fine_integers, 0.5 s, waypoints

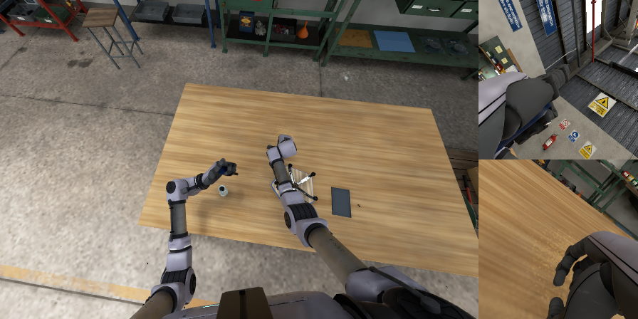R 599 -293 32, 1 0 -100, 92 -39 1, 7, tips 15 29 108, 22 58 109, 5 44 73, -11 40 65, -27 37 59. L 360 -13 347, -49 -83 27, -84 37 -39, 0, tips 66 -95 79, 22 -49 80, 5 -47 78, -12 -46 77, -29 -50 77. Base. Camera 215 -7 890, 36 -4 -93, -12 -99 0
59942,-29261,3166,26142,17326,77,666,1550,2893,10787,2184,5760,10887,500,4357,7323,-1132,4000,6506,-2702,3745,5909,35974,-1347,34706,4260,-13407,12304,0,6639,-9478,7918,2189,-4912,7972,500,-4724,7841,-1158,-4583,7726,-2935,-5020,7692,0,0,0

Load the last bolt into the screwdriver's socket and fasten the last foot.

59961,-29274,3181,26150,17323,82,177,1533,3433,10848,2164,5813,11003,500,4362,7406,-1139,4004,6591,-2707,3745,5946,36844,-3141,36016,1155,-13406,13427,0,6427,-9536,7947,2190,-4833,7687,500,-4656,7461,-1155,-4442,7406,-2921,-4848,7559,-18,-8,-3
